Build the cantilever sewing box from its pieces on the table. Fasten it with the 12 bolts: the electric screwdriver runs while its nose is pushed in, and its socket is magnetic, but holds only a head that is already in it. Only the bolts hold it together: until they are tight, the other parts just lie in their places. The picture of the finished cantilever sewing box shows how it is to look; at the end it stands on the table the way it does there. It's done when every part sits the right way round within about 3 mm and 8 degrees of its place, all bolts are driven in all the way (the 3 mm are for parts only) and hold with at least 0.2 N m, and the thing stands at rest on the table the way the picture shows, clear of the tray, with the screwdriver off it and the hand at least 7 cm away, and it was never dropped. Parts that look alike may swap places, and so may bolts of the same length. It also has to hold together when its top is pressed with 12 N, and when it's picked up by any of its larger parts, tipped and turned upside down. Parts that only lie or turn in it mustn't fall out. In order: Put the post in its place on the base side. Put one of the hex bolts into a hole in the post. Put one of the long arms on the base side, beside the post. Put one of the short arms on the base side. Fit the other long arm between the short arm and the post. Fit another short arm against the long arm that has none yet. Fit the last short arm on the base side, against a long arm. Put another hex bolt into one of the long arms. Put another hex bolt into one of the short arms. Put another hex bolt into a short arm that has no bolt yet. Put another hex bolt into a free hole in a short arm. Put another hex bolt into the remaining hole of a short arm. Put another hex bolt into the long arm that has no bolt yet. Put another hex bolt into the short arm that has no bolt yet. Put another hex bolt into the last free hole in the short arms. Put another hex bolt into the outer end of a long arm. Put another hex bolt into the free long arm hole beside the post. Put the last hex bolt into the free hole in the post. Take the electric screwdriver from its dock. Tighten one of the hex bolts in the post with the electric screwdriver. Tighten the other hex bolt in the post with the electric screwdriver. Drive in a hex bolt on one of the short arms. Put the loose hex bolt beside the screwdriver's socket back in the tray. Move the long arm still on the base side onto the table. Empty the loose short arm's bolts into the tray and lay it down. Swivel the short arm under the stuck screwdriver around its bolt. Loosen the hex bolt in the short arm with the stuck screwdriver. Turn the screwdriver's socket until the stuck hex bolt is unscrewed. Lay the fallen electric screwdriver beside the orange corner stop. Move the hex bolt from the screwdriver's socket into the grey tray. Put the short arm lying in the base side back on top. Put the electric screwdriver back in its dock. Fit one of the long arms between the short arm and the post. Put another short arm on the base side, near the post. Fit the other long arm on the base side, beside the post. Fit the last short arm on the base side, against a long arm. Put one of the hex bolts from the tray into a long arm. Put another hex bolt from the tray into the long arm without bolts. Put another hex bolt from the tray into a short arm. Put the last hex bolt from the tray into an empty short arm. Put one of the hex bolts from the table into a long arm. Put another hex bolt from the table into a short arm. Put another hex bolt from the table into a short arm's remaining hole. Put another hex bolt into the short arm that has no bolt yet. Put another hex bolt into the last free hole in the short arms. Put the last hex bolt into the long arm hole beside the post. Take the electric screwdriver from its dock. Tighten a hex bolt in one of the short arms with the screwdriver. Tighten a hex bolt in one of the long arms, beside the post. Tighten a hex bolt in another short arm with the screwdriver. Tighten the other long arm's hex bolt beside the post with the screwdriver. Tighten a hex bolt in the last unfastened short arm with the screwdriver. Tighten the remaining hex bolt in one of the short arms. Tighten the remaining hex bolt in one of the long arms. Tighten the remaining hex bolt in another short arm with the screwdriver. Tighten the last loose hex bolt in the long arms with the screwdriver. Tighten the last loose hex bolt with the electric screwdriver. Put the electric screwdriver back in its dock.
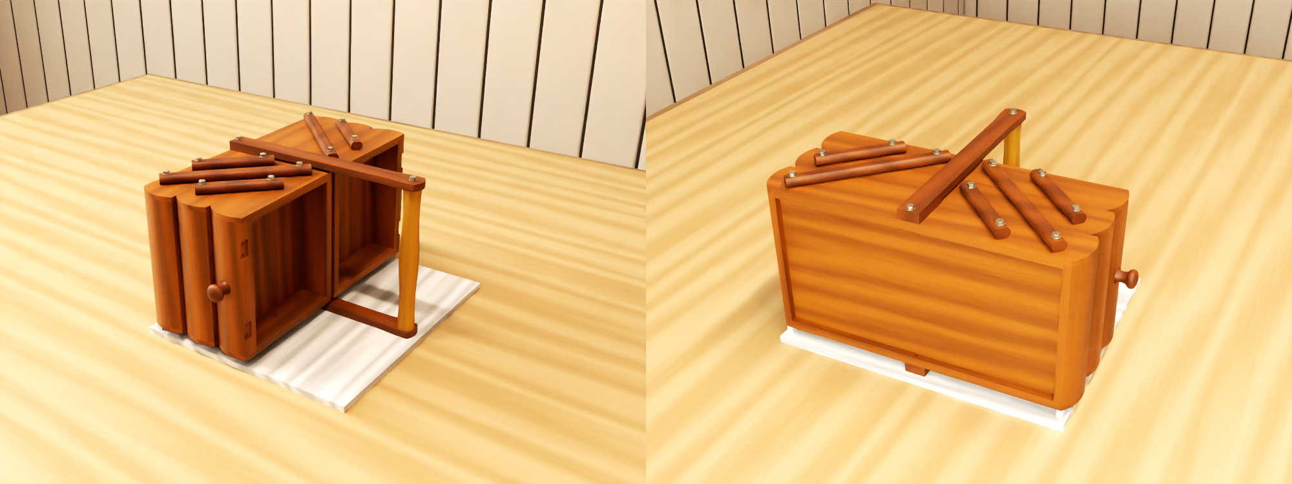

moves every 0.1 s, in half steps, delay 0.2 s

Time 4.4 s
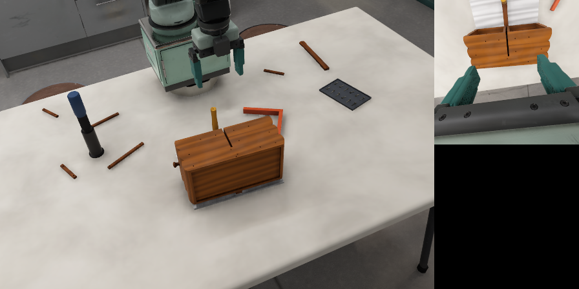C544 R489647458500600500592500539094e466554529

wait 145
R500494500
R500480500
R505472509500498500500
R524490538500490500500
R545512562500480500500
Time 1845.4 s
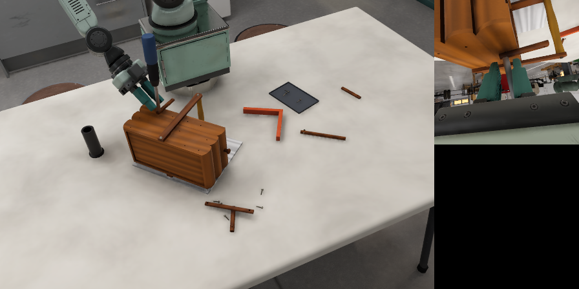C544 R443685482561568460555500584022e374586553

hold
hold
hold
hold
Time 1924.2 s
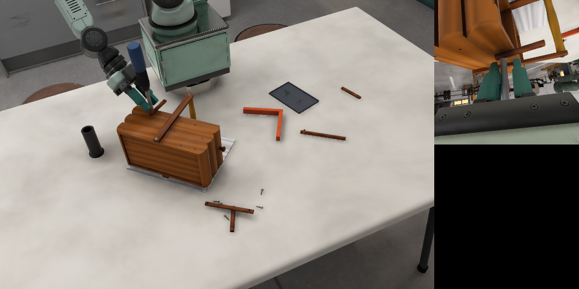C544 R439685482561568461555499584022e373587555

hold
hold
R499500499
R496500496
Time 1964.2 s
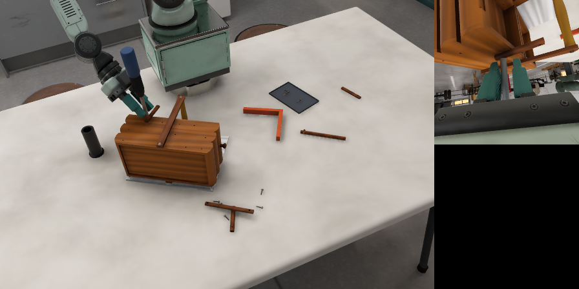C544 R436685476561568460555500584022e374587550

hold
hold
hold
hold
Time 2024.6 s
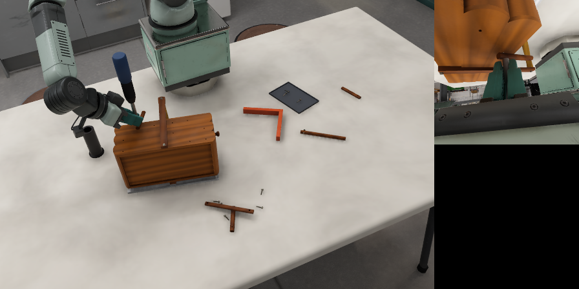C544 R431686469551574543437498578010e390598511

hold
hold
hold
hold
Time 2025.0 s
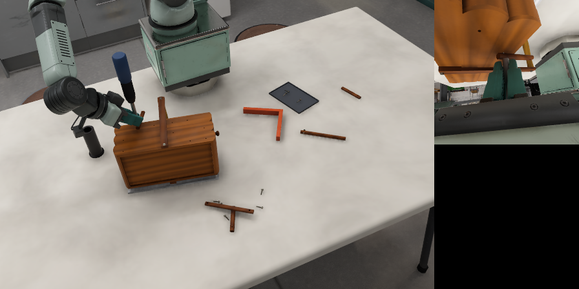C544 R431686469551574543437498578010e390598511

hold
hold
hold
hold
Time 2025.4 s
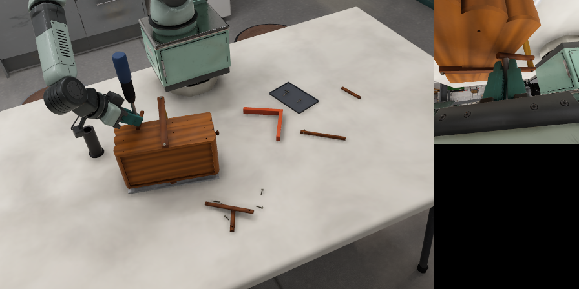C544 R431686469551574543437498578010e390598511

hold
hold
hold
hold
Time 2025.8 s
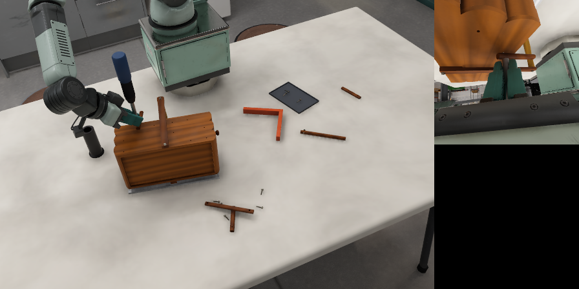C544 R431686469552574543438498578010e390598512

hold
hold
hold
hold
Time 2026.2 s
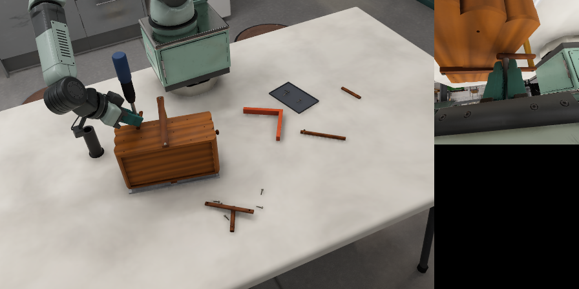C544 R431686469551574543437498578010e390598511

hold
hold
hold
hold
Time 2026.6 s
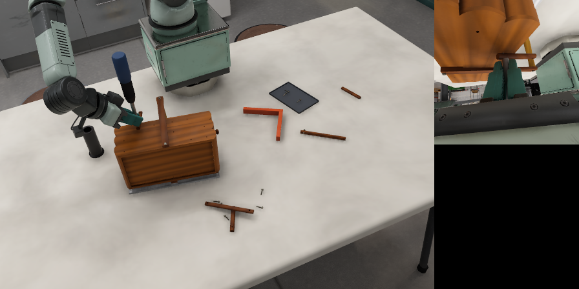C544 R430686469551574543437498578010e390598511

hold
hold
R501500501497500497514
R503500500496500496512
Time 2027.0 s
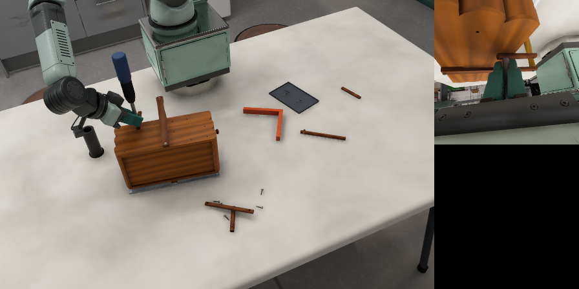C544 R431686469551574543437498578010e390598511

hold
hold
R500500500497502500500
R500498500499512499500
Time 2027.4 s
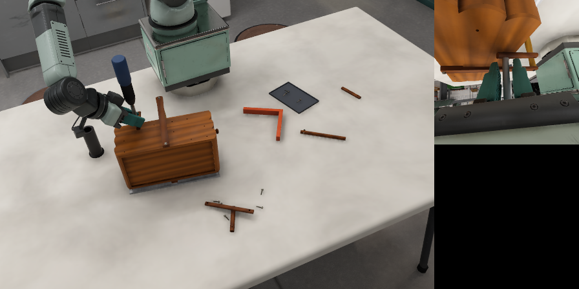C544 R431686469552574543437500578022e389598512

R499498501502524496500
R499498501502532496500
R499500499500534500500
R499500499500532500500
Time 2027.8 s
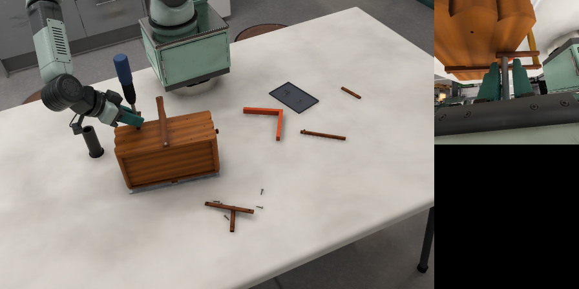C544 R431685469560573535450500586022e386597516

R499500501500532500500
R500500503500532500500
R500500503500532500500
R499498501500532500500
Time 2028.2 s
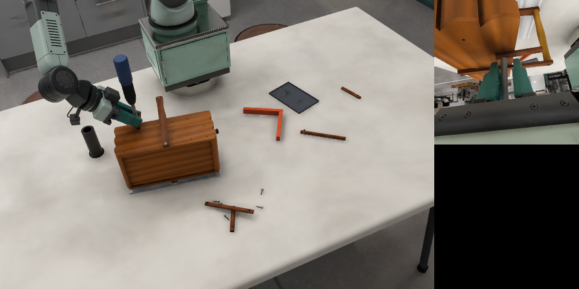C544 R431685469566573519472500596022e383593523

R499500501500530500500
R499500501500532500500
R500500503500532500500
R500500503500530500500
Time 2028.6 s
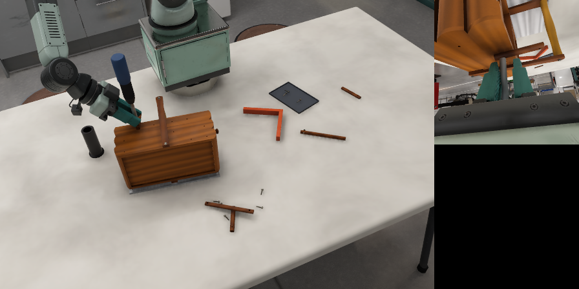C544 R430685469568573502497500600023e381589529

R500500503500532500500
R501500504500530500500
R501500504500530500500
R501500504500530500500
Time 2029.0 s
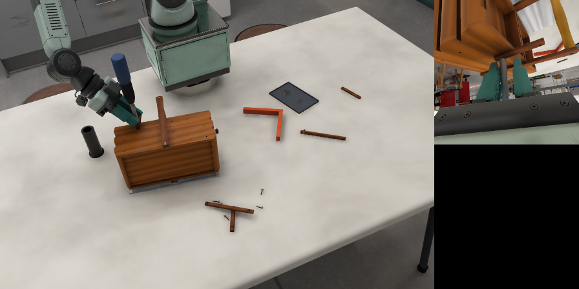C544 R430685469567573486521500598024e380586536

R501500504500530500500
R501498504501530499500
R503500506501530499500
R501500504500518500500
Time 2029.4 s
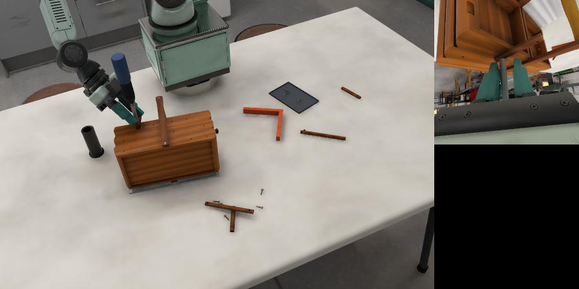C544 R430685470561573470544500590023e379584542

R503500503
hold
hold
hold
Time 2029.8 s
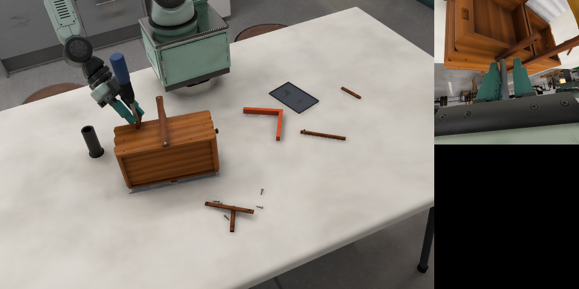C544 R430685470558573464552500585023e379583544

hold
hold
hold
hold
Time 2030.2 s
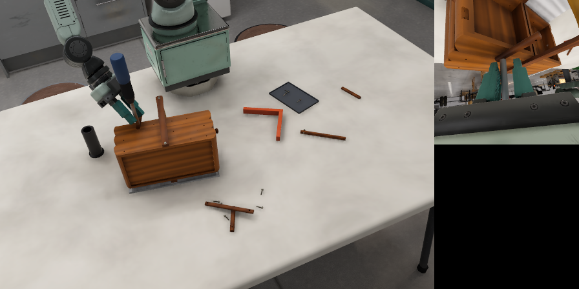C544 R430685470558573465552500585023e379583544

hold
hold
hold
hold
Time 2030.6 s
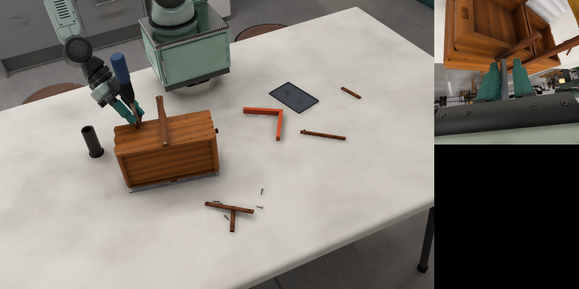C544 R430685470558573465552500585023e379583544

hold
hold
hold
R501500501500500500500
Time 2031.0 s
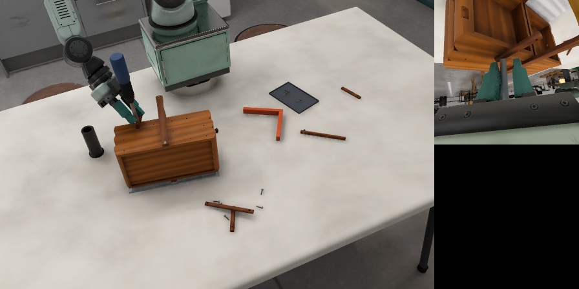C544 R430685470559573465552500586023e379583544

hold
hold
hold
hold
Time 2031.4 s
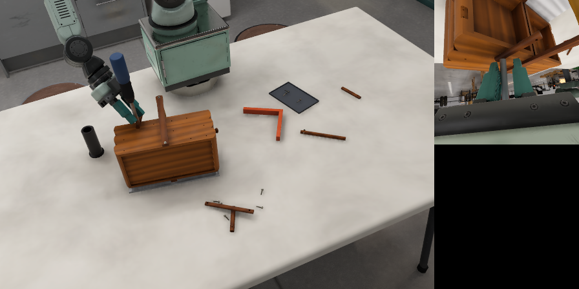C544 R430685470558573465552500585023e379583544

hold
hold
hold
hold
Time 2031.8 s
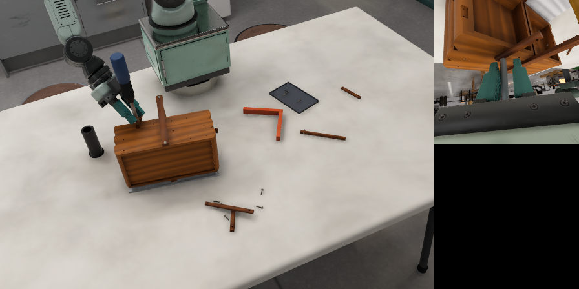C544 R430685470558573465552500585023e379583544

hold
hold
hold
hold
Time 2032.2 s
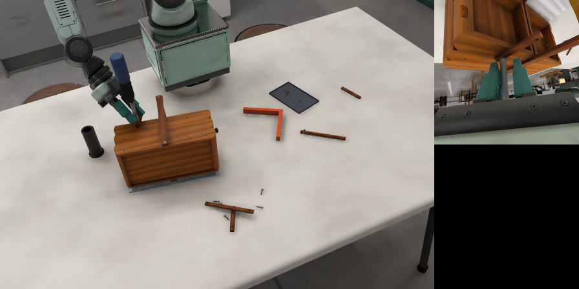C544 R430685470558573465552500586023e379583544

hold
hold
hold
R494500497507500499500
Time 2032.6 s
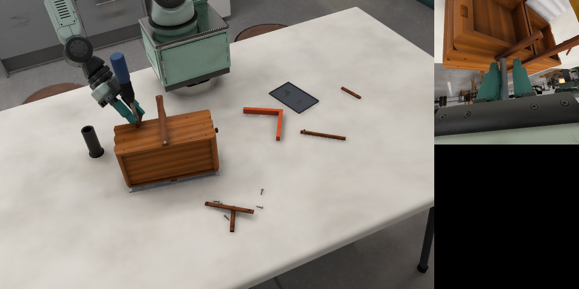C544 R431685470559573465552500586023e379583544

R488500493514500498477
R488500493511500498500
hold
hold
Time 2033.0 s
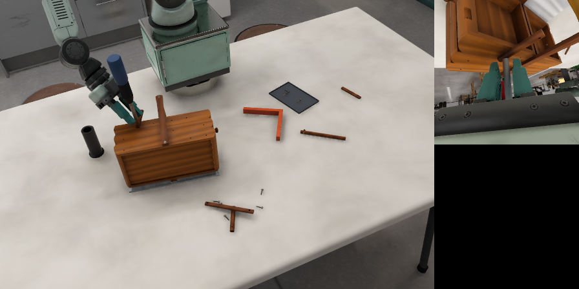C544 R429685469560574470552493585022e381582541

hold
hold
R499500496499500501500
R499500496499488501500
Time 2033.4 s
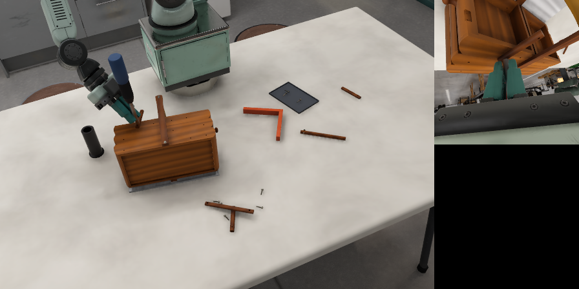C544 R429685470560574471551492586010e381582541

R499500496497474500500
R499500496497466500500
R499500496499466501500
R500500494499464501500
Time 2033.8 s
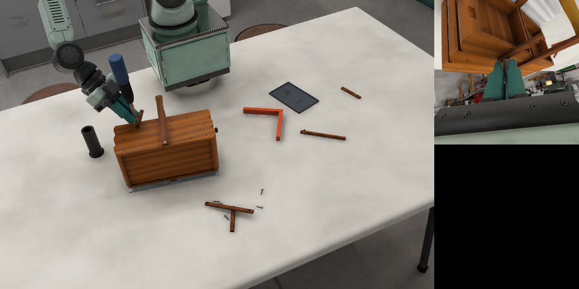C544 R429685469564574481536492593010e382584537

R500500494497466500500
R502500496497466500500
R502500496497466500500
R503500494497466500500
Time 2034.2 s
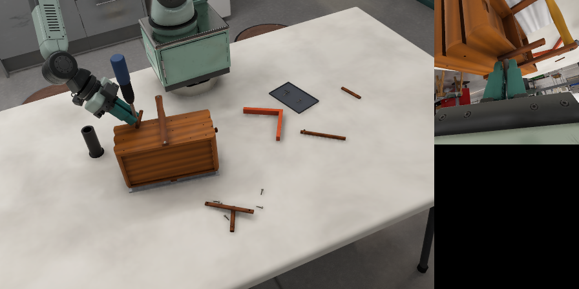C544 R428685469567574500509492599010e383587530

R503500494497466500500
R503500494496466498500
R503500494497466497500
R504500496497466497500
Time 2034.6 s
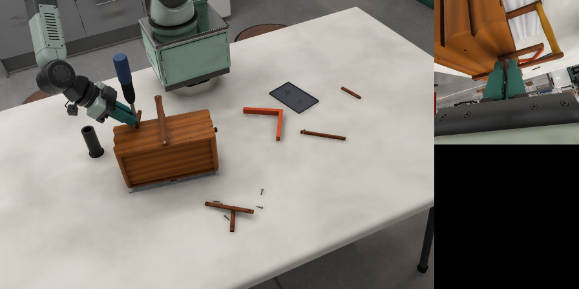C544 R428685469564575517483492598010e385591523

R504500496499464499500
R504500496499466499500
R506500497499466499500
R506500497499466499500
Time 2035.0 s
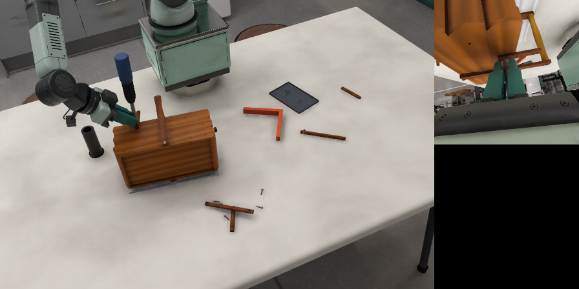C544 R428685468558574534457492590010e388595515

R506500497499464499500
R504500499499464499500
R506500497500464497500
R506500497500466497500
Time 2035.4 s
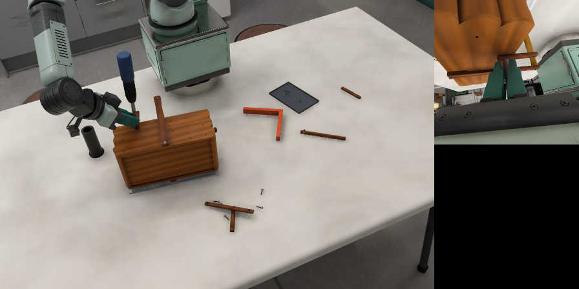C544 R428685468546575547435492576010e392598509

R507500499499464499500
R506500500499464499500
R506500500500466497500
R506500500500468497500
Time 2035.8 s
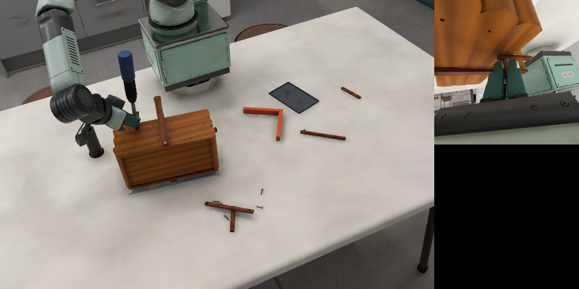C544 R428685468531575558417492555010e397601503

R507500499500464497500
R506500500500464497500
R506500500500466497500
R506500500500478497500
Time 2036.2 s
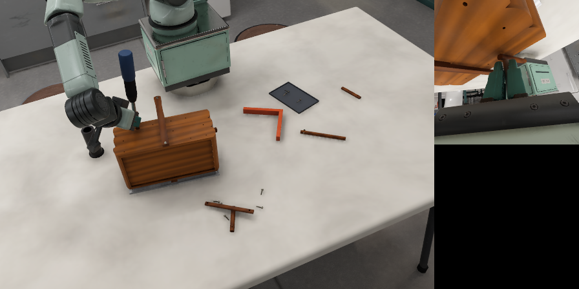C544 R429685468518575564407492535010e401602500

R504500499499492499514
R503500500500500497512
hold
hold
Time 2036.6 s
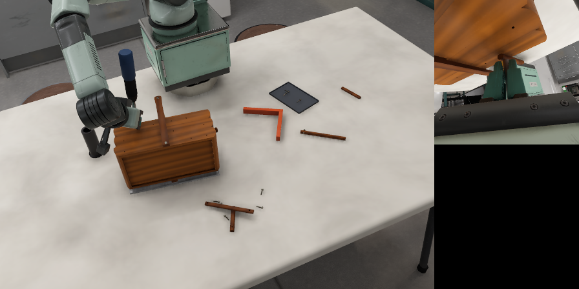C544 R429685468510575566403493523017e404602498

hold
R500500500500512494500
R500500500500526486500
R499500501500532489500
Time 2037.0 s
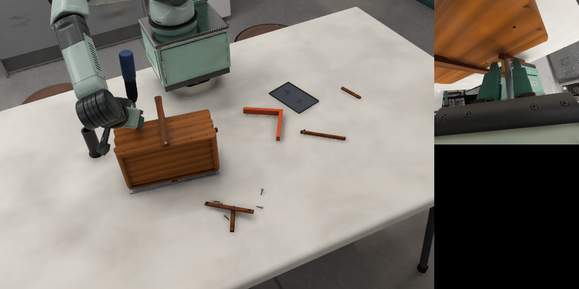C544 R429685468514574566404495526022e403602498

R499500501499532496500
R500500500499534499500
R500500500500534500500
R499500501500532500500
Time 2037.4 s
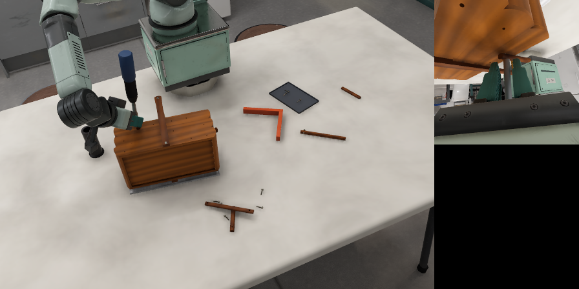C544 R429685468534573559413500549022e396602503

R499500501500532500500
R499500501500534500500
R500500500500534500500
R500500500500532500500
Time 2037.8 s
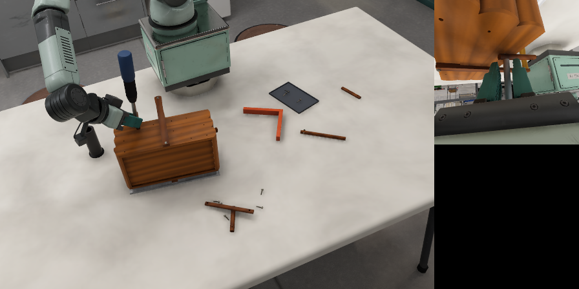C544 R429685468547573549428500569022e392600508

R497500500500532500500
R499500501500534500500
R500500503499534499500
R499500501499532499500
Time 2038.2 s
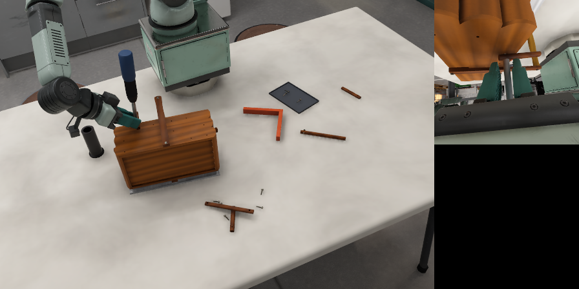C544 R429685468558573536447500585022e387597514

R500498500500532500500
R500498500500532500500
R499500501500534500500
R499500501500532500500
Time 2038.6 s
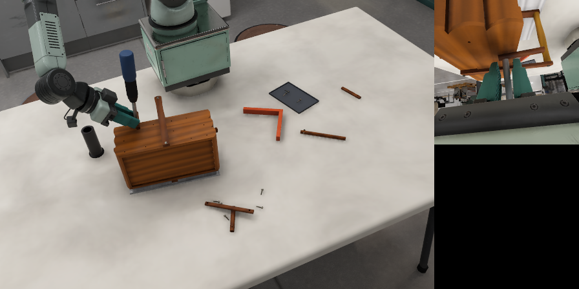C544 R429685468565573520470500595022e384593521

R499500501500532500500
R500500500500532500500
R500500500500534500500
R500500500500534500500
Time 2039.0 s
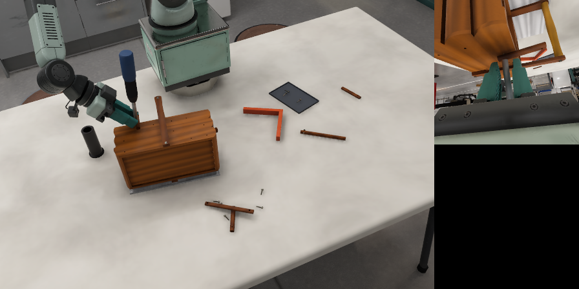C544 R429685468568573504494500600022e382590528

R499498501500532500500
R500500503500532500500
R501500501499532499500
R501498501499532499500
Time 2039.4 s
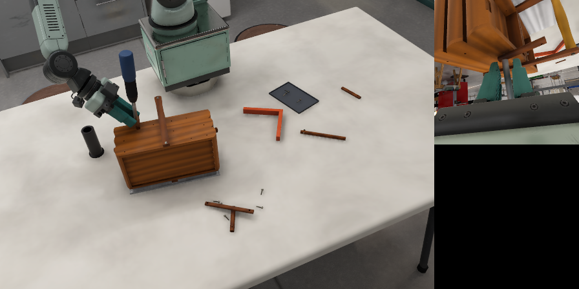C544 R429685469567573487520500598022e381586535

R500500500500532500500
R500500500500532500500
R500500503500532500500
R500500503500520500500
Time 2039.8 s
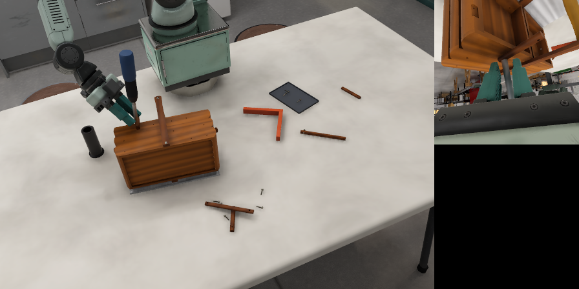C544 R429685469562573470543500590022e379584541

R500500500
hold
R500500500500500500500
Re513488491
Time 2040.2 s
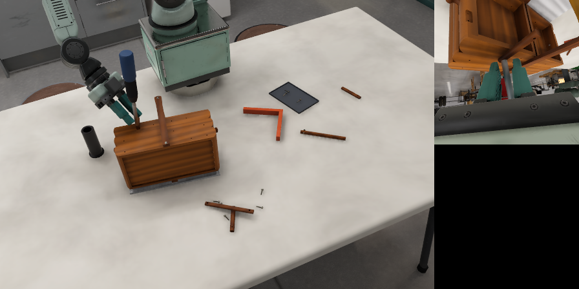C544 R429685469559573465551500586022e379583544

hold
hold
hold
hold
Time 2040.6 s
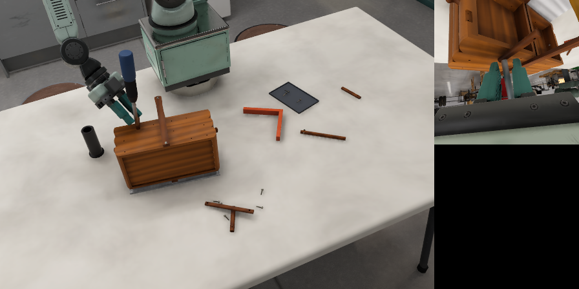C544 R429685469559573465551500586022e381582542

hold
hold
hold
hold
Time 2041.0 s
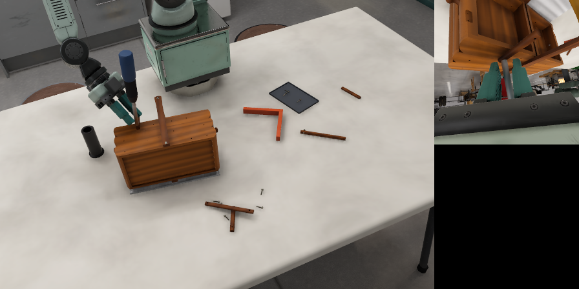C544 R429685469559573465551500586022e381582542

hold
hold
hold
hold
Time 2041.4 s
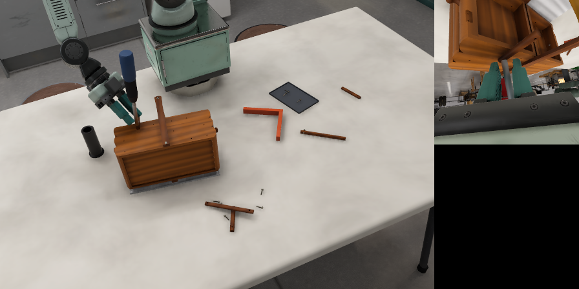C544 R429685469559573465551500586022e381582542

hold
hold
hold
hold
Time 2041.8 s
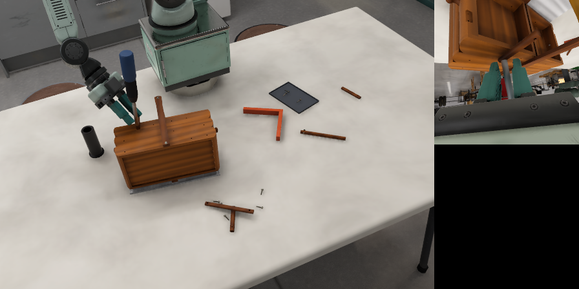C544 R429685469559573465551500586022e381582542

hold
hold
hold
hold
